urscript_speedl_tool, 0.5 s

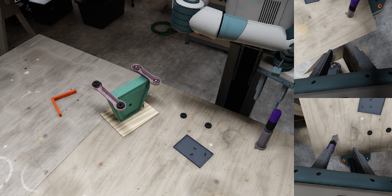R 450 712 714, -1 100 1, -69 -1 72, 62. L 566 675 523, -6 100 7, 74 0 67, 68. Base. Camera 976, 0 70 72, 100 0 0

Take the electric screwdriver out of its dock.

speedl(in_tool([-0.027, -0.062, 0.010, 0.00, 0.00, 0.00]), a=5) # right
rq_move(132) # right
speedl(in_tool([-0.109, 0.018, -0.015, 0.00, -0.09, 0.00]), a=5) # left
rq_move(120) # left
set_base([0.000, 0.000, 0.000])
